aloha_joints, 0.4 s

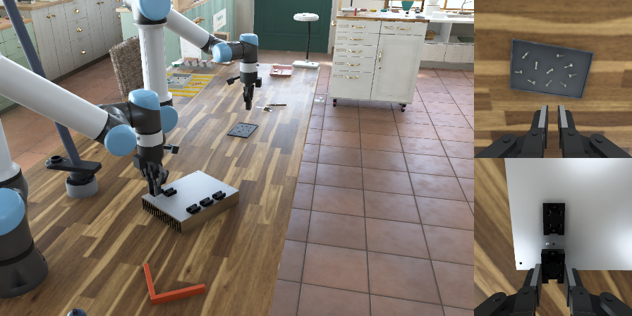R joints 36 0 129 129 89 -23, 301 -70 101, 0 1 -100, 86 -52 -1, 24. L joints -46 0 124 124 90 -46, 452 637 128, 1 0 -100, 0 100 0, 11. Camera 802 -1122 781, -20 87 -46, 97 22 0
[-0.808, 0.001, 2.166, 2.165, 1.569, -0.806, 0.13, 0.634, -0.007, 2.256, 2.246, 1.550, -0.394, 0.28]

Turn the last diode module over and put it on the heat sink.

[-0.809, 0.001, 2.166, 2.165, 1.569, -0.806, 0.13, 0.635, 0.033, 2.269, 2.287, 1.554, -0.394, 0.16]
